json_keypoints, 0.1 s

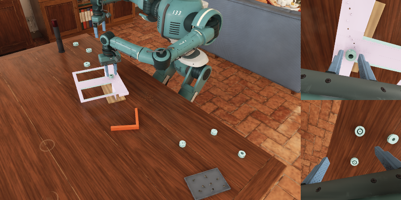R 289 -470 923, 0 0 -100, 82 57 0, 110. L 465 -79 859, 0 0 -100, 96 -27 0, 36. Base. Camera 1012 867 1554, -51 -57 -64, -76 65 2
{"right": {"points": [289.5, -470.6, 1042.5, 236.0, -507.5, 922.5, 342.7, -433.2, 922.6]}, "left": {"points": [465.1, -78.9, 978.5, 491.5, -86.6, 858.5, 438.0, -71.5, 858.6]}, "base": [0.0, 0.0, 0.000]}

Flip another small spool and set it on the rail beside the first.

{"right": {"points": [289.4, -470.2, 1042.5, 235.9, -507.2, 922.5, 342.6, -432.9, 922.5]}, "left": {"points": [452.7, -47.1, 989.5, 483.5, -57.0, 869.8, 424.1, -37.3, 869.3]}, "base": [0.1, 0.0, 0.000]}
